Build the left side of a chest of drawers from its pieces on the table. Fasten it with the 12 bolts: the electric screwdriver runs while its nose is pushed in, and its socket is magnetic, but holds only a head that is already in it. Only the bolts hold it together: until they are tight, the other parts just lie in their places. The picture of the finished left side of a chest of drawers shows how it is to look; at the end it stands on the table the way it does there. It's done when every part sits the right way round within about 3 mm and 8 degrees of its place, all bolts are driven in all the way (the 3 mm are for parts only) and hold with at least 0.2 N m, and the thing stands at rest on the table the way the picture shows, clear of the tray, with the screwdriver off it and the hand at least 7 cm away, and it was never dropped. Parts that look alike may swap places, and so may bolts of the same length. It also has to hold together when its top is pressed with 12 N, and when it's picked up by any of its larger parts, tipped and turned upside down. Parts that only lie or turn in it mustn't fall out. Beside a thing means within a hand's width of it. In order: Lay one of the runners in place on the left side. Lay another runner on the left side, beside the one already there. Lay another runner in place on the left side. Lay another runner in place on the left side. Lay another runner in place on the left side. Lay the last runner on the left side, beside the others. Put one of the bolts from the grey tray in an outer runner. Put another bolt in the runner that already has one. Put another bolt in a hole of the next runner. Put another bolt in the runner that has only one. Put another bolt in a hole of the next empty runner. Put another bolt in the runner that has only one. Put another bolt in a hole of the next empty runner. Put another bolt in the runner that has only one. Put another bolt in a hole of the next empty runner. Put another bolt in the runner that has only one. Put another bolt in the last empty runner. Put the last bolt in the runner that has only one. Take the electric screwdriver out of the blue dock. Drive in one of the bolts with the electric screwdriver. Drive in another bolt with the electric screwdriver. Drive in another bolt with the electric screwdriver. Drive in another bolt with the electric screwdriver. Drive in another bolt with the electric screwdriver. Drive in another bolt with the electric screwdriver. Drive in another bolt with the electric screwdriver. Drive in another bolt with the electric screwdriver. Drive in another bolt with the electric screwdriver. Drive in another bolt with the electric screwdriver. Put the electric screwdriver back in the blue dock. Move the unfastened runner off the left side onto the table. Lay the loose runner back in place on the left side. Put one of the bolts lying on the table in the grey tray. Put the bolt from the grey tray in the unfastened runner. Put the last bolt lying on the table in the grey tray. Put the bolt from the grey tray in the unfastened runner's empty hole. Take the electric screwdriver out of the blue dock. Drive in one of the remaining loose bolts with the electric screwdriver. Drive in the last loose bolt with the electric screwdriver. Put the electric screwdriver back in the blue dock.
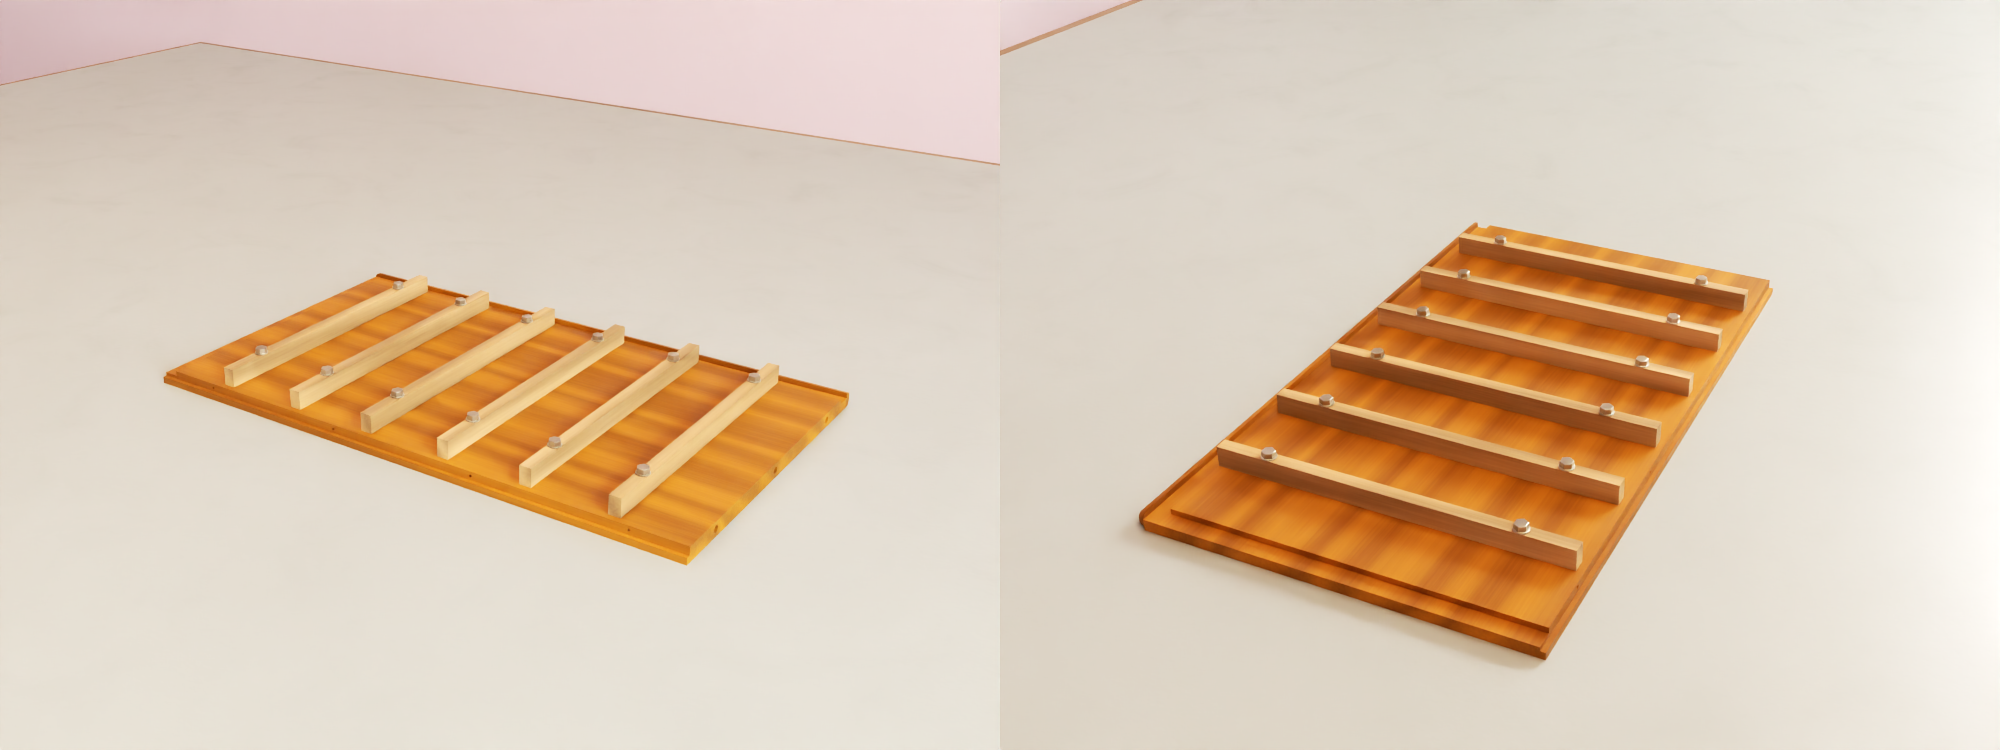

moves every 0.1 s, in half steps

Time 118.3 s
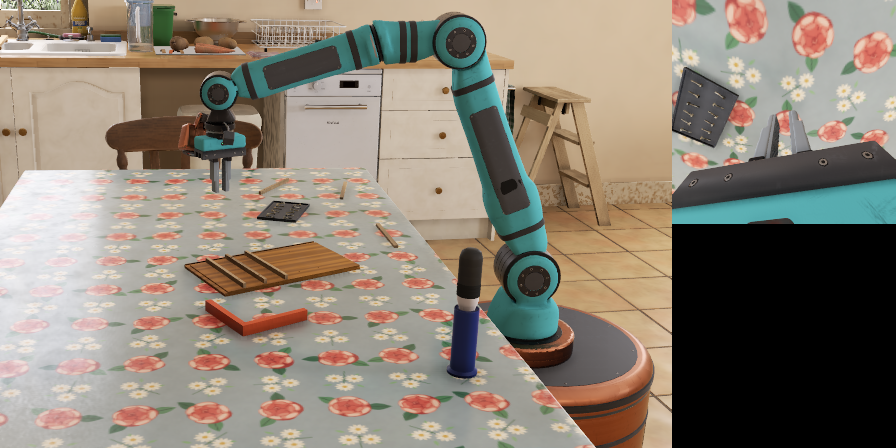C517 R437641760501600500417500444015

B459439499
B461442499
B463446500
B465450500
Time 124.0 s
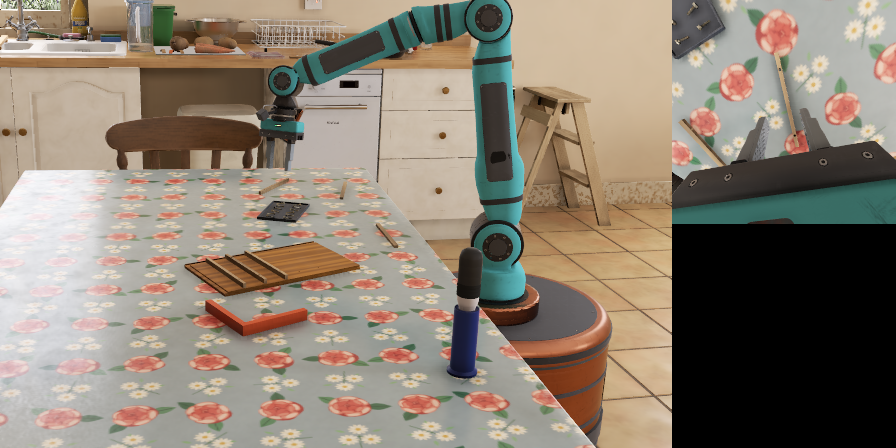C517 R466647836494599484409501541044

R503498499500500500494
R499504497504500498500
R498510496509500497489
R493520493516500494500
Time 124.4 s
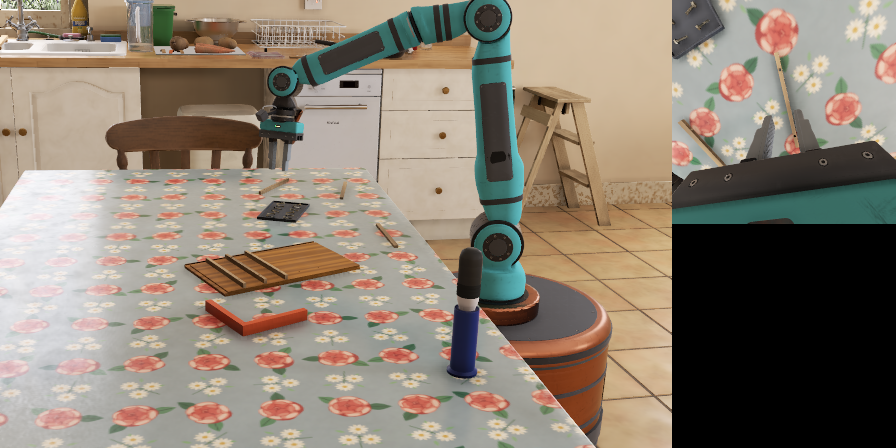C517 R466647836494599485409501541028

R492528495523500491495
R492536495523500491500
R492542495520500491500
R495542497512500496500
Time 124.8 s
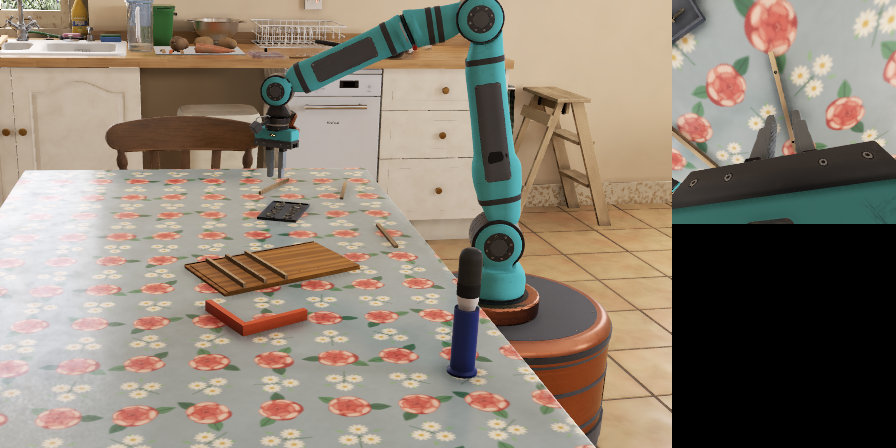C517 R464653835500600497409501541022

R499538497
R501524498
R503512499
hold
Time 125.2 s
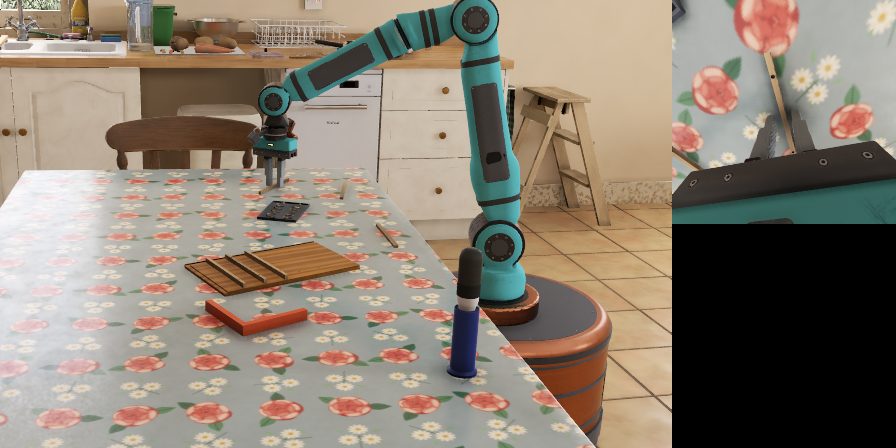C517 R464658835501600500409501541022

hold
hold
R502496501500500500484
hold
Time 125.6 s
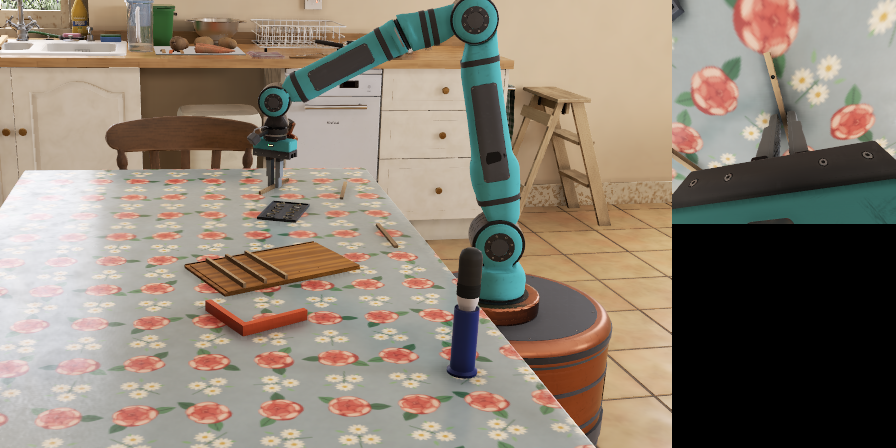C517 R464658835501600500409501541006

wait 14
R503496499
R503480499
R502458497
R505438477500496500500
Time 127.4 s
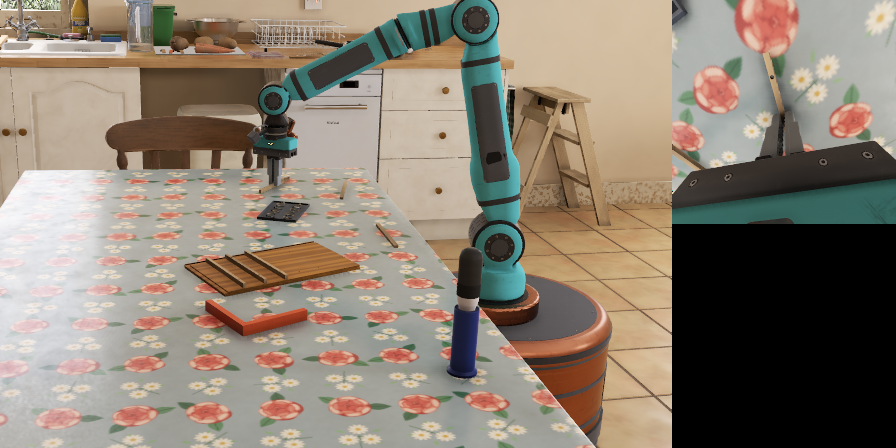C517 R464656835501600500409501541005

R510428452500490500500
R515442414500482500500
R517464385500476500500
R520484365500474500500
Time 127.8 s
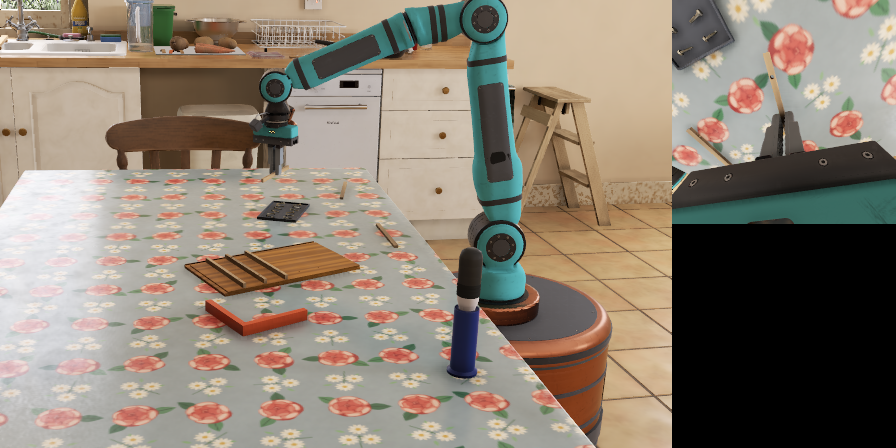C517 R465647824501600500406501534005

R523494358500474500500
R524494356500472500500
R522494355497472501500
R523492353497472501500
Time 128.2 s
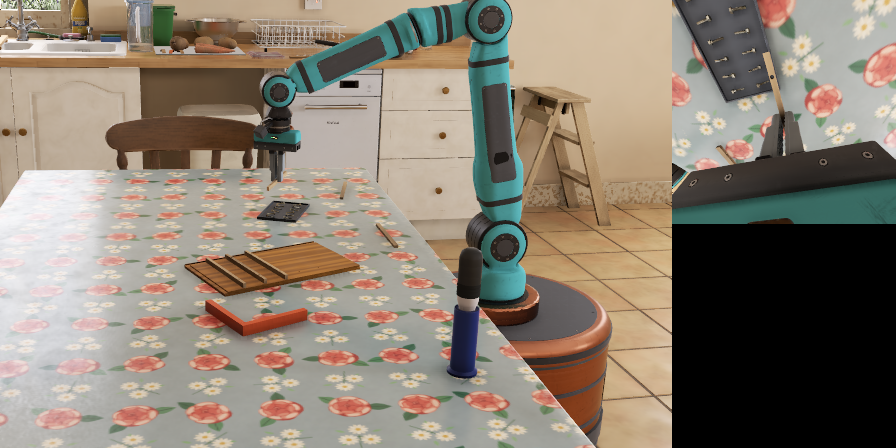C517 R467646802501600501402500519005

R524494351497472501500
R526496353498472499500
R524498356498472499500
R523496358498472499500
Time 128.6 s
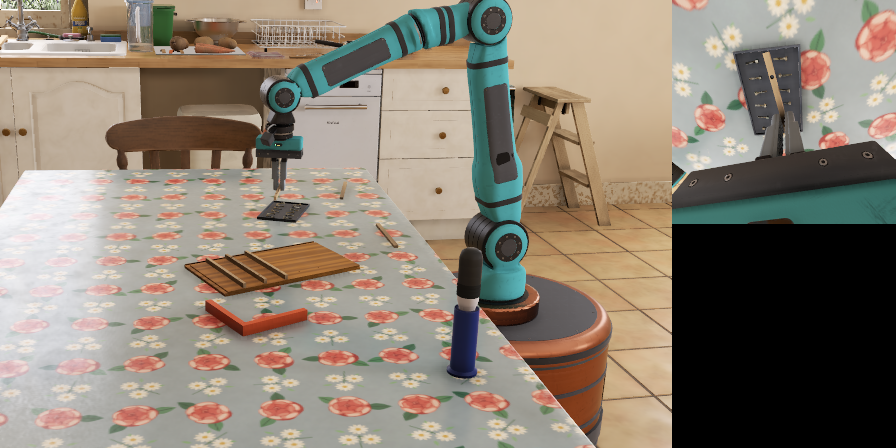C517 R470646779501600501400501504005

R522494359498472499500
R523492358497472501500
R523494358497472501500
R522494355497472501500
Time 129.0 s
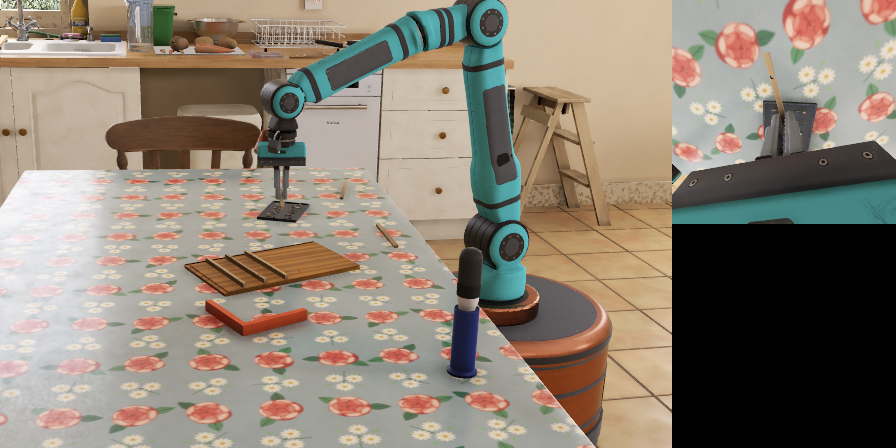C517 R473645760501600501400501491005

R520496354498472499500
R520494354500472500500
R520496354500472500500
R522494352498472499500
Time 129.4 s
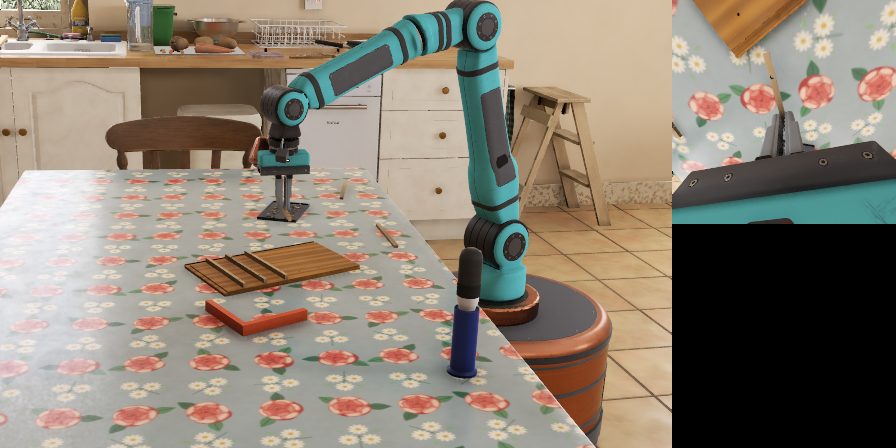C517 R476645734501600501403501474005

R522494352497474501500
R520494354497474501500
R522496355497472501500
R521496357498472499500
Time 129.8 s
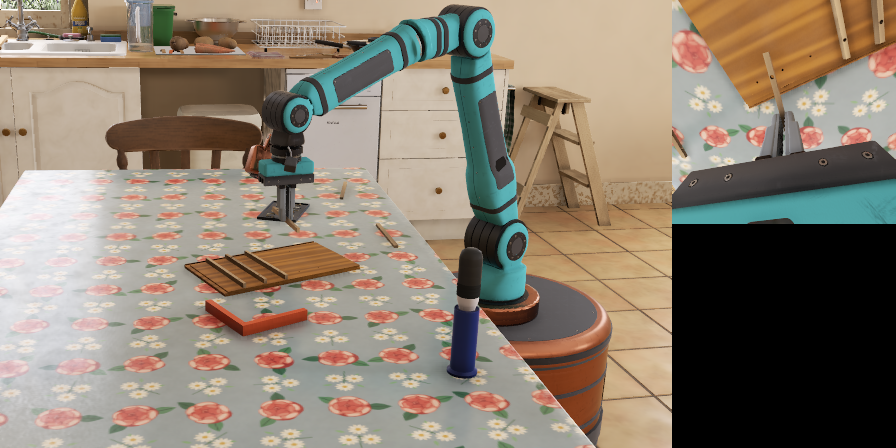C517 R478644711500600501408500460005

R521498357498472499500
R518510369498474499500
R517524385500478500500
R514538423
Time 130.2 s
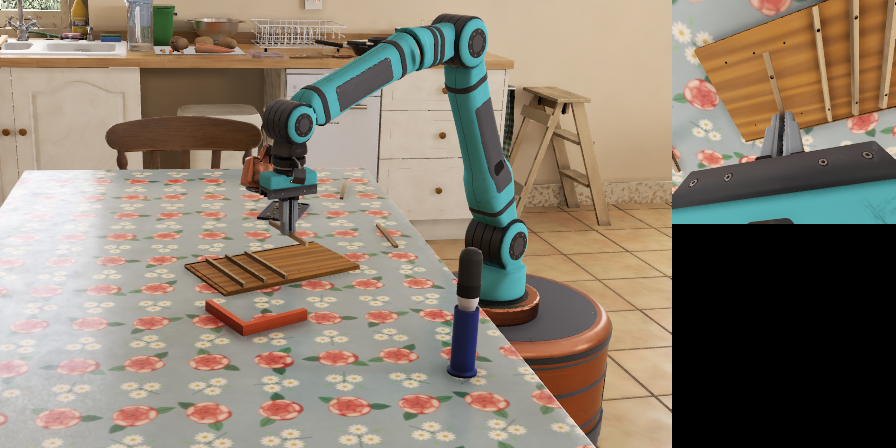C517 R481645689501600501415501447005

R509544456
R505534484497498501500
R502520497
hold
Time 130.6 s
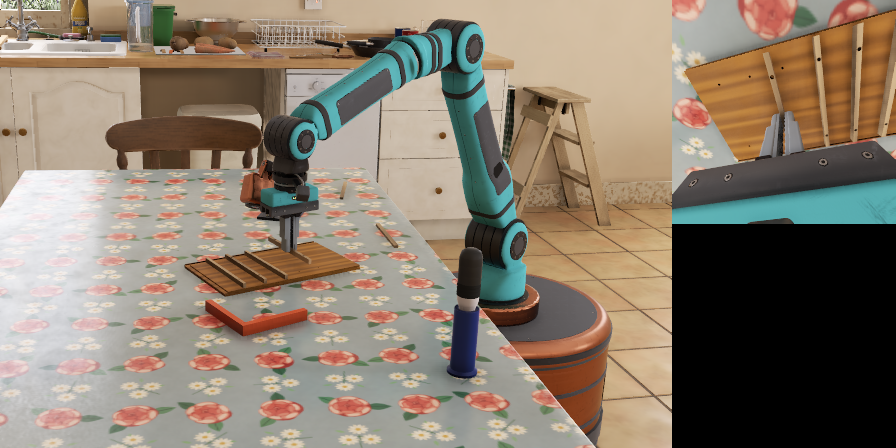C517 R482651684501600500417501445005

hold
hold
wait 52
R497506493500498500500
R491514485
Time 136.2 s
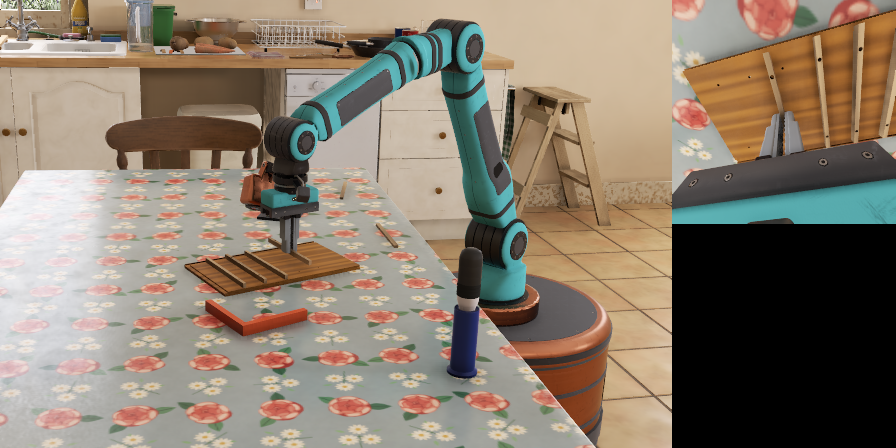C517 R482652684500600500417500445005

R489522481
R491524485
R495518492
hold
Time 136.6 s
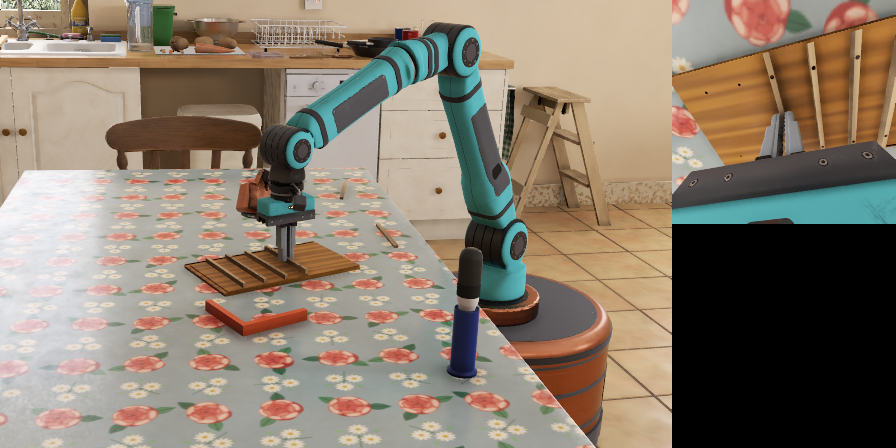C517 R480656681501600500417501444005

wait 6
R501496503
hold
hold
hold
R501498503
hold
hold
hold
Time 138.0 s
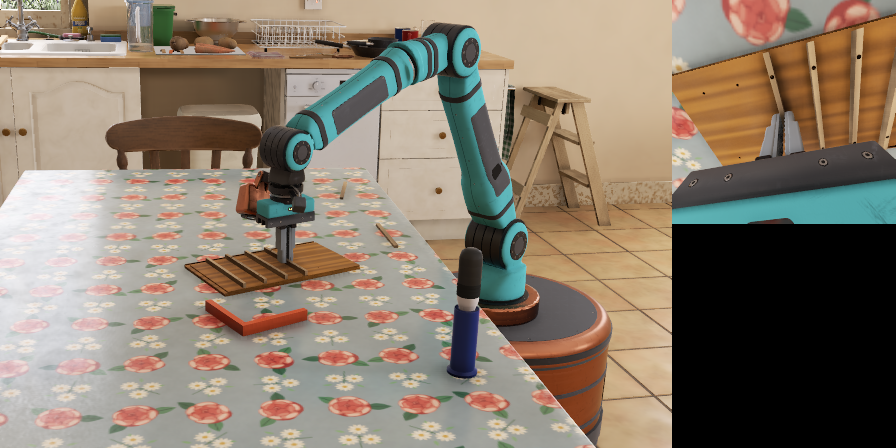C517 R480656681500600500417500444005

R501496503
hold
hold
R499496502
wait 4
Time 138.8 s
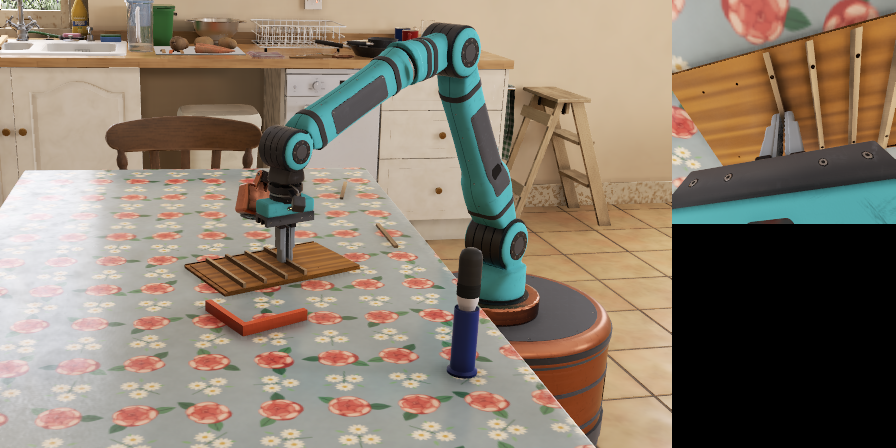C517 R480656681500600500417500444005

R501498503500500500514
R501498503500500500510
hold
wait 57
R502488501
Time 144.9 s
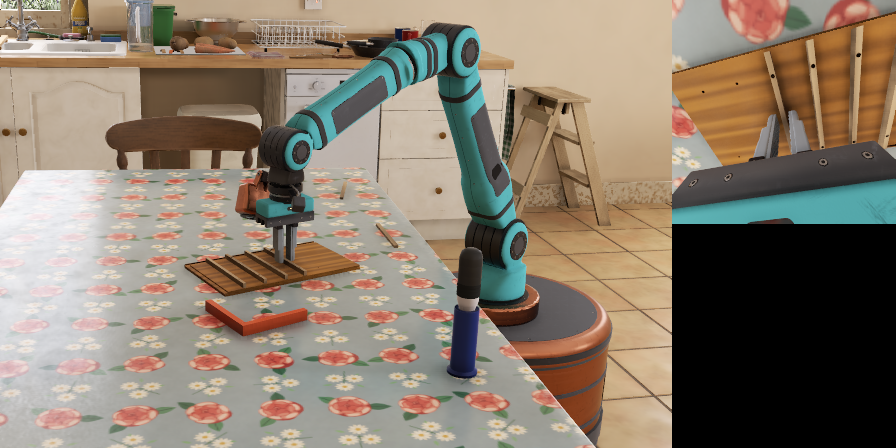C517 R480656681501600500417501444015

R501468503
R509448513500502500505
R526432533498506499500
R549434557497510498500
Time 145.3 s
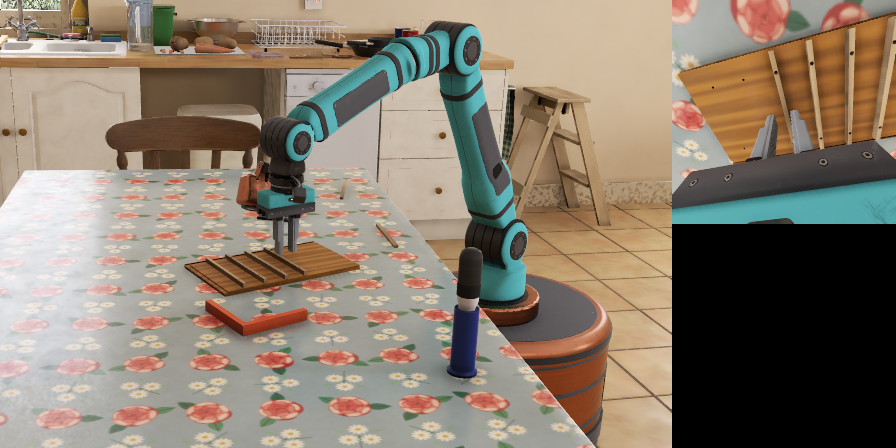C517 R481650683501600500417501445020

R573452583493514496500
R588476600493518496506
R596494609492520495500
R599500612492520495504
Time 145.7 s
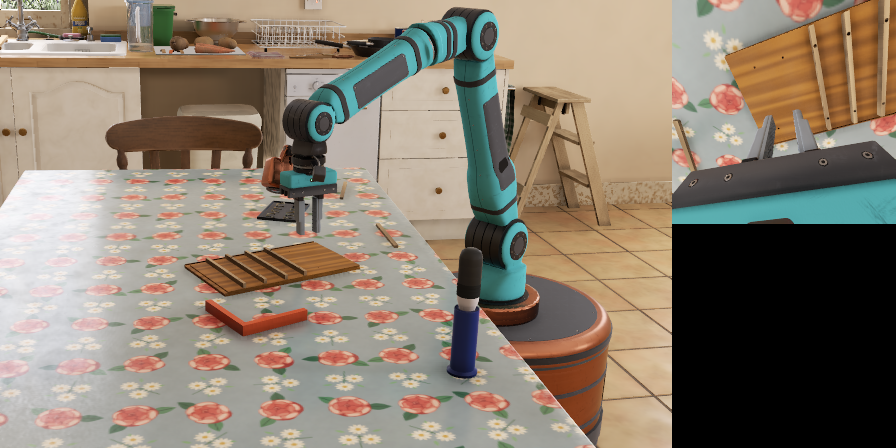C517 R491645694502600497413500451026

R598502613492520495500
R597502612493520496504
R597504612493520496500
R598506611493520496505
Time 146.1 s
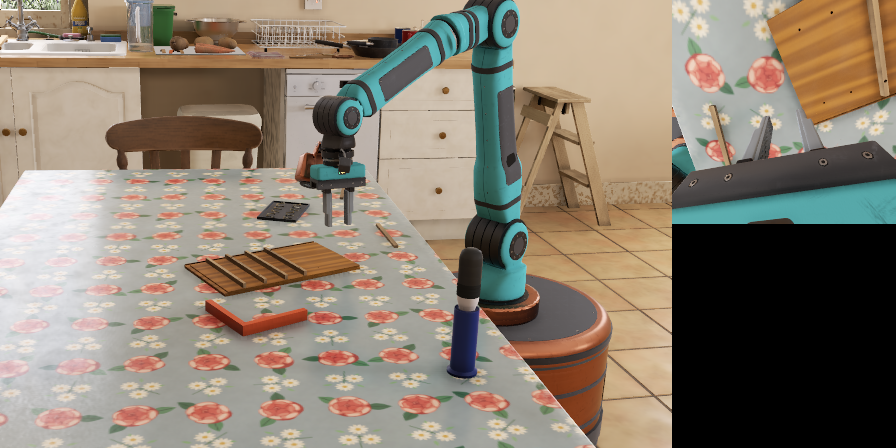C517 R509646713504600491407500462034

R598506611492520497500
R595504607492520497503
R591500602492520497500
R582500591493518496500
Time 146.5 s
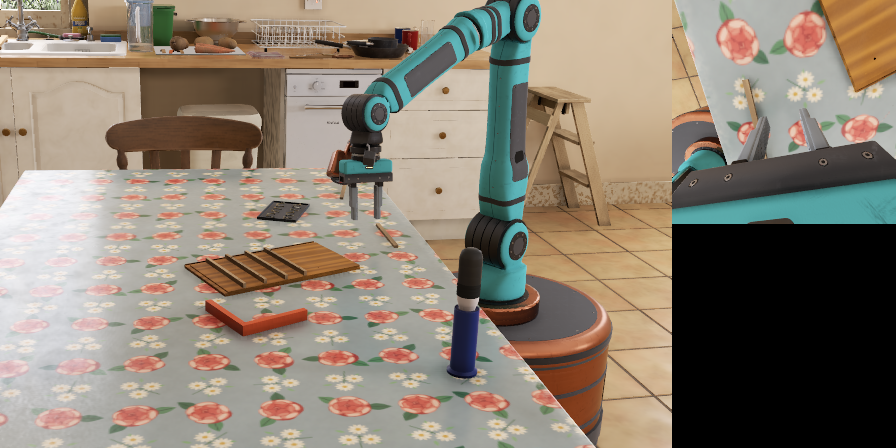C517 R524647730504599486404500473042

R567500577495514497500
R550500556497510498500
R530500534
R515498517500502500505
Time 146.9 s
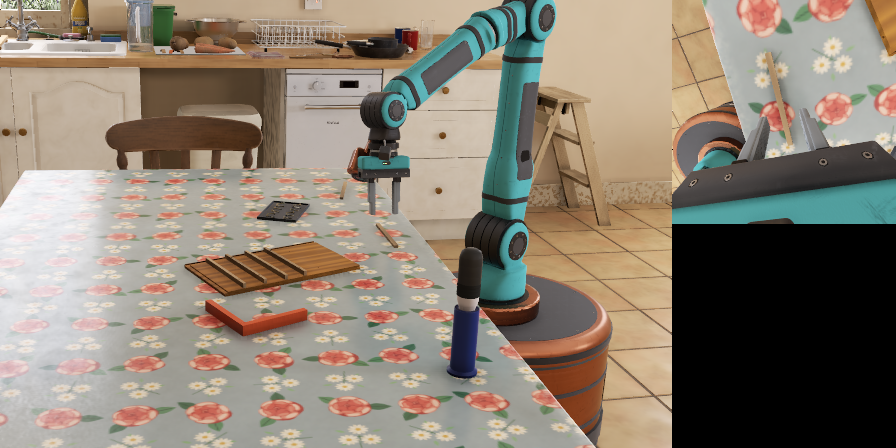C517 R533647740504598483402501479042

hold
R501498503500500500497
hold
hold
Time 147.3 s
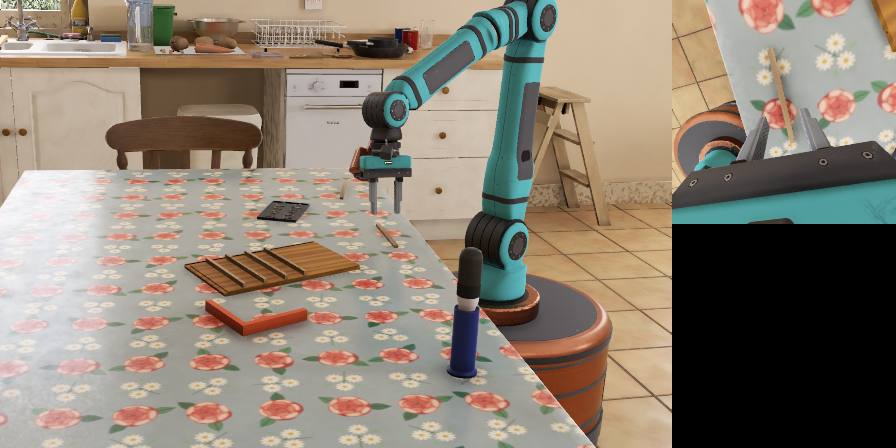C517 R534647740504598483402501480045

hold
R502498501
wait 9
R504502498504500500485
R509510494511500502500
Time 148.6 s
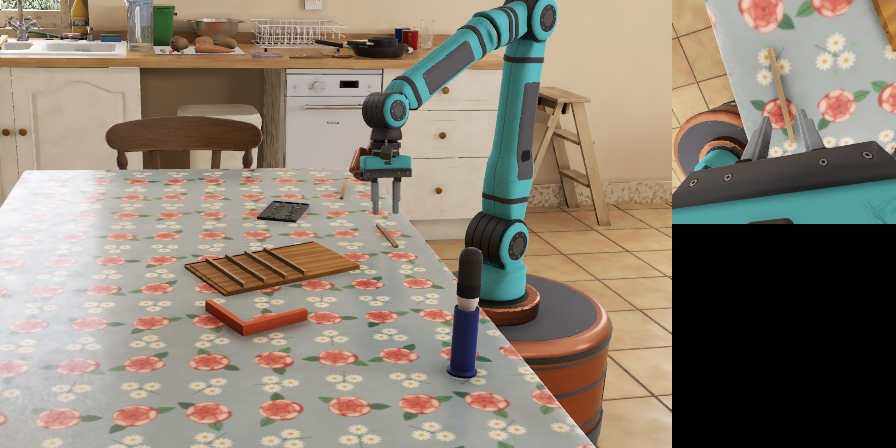C517 R534647740504599484402501480030

R515520488518500505472
R521530485525498506500
R524536485525498506492
R519542489520498506500
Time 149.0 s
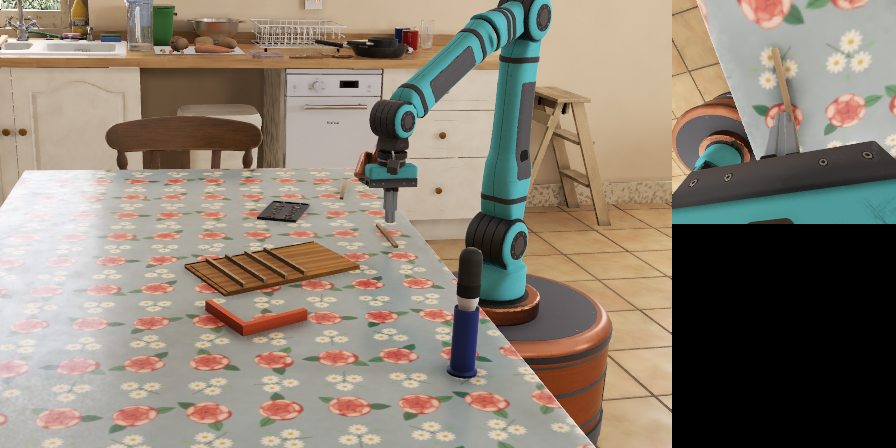C517 R536651738502600495402501479000

R512538493512500503500
R507526497
R503514499
hold
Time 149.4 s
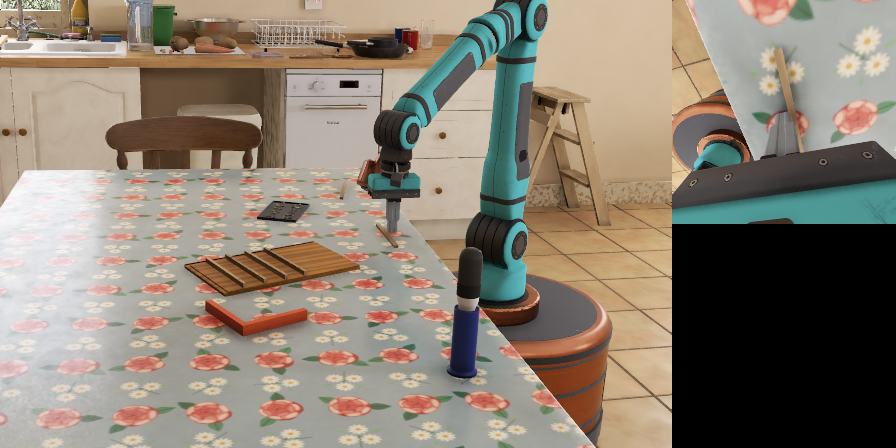C517 R538656737500600500402501479000

hold
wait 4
R502500501
R502504501
R502506501
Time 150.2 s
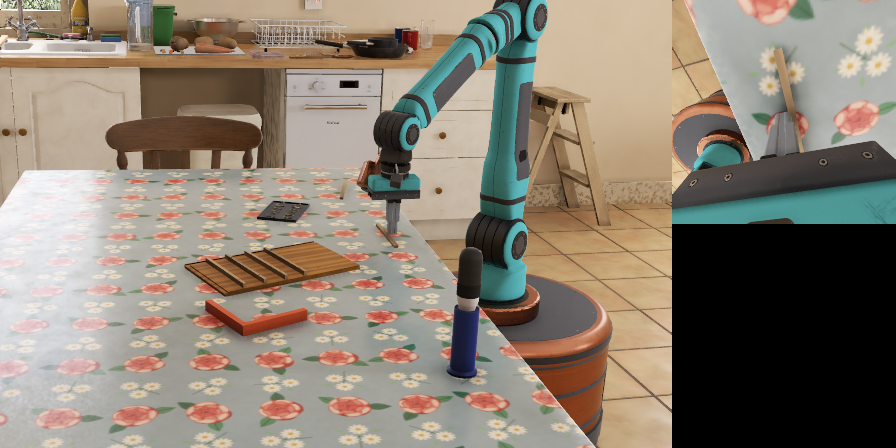C517 R538657737501600500402501479000

R502506501
R503506499
R504504500
R508504503
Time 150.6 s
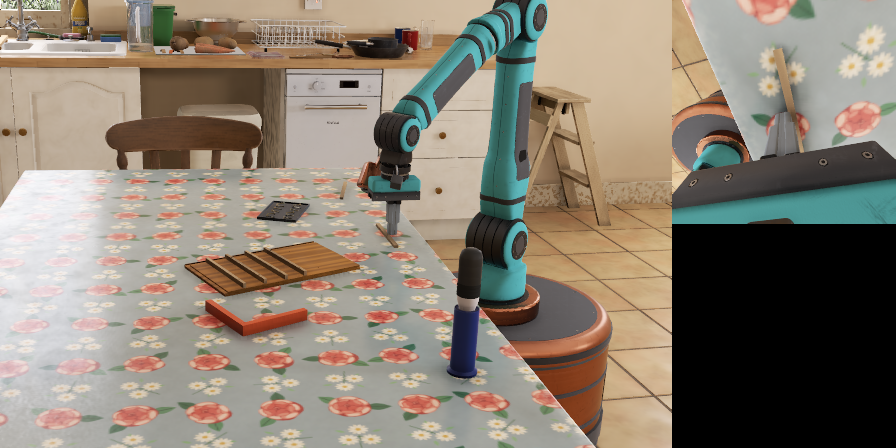C517 R538658737500600500402500479000

R509506504
R511506505
R511506505
R509502504
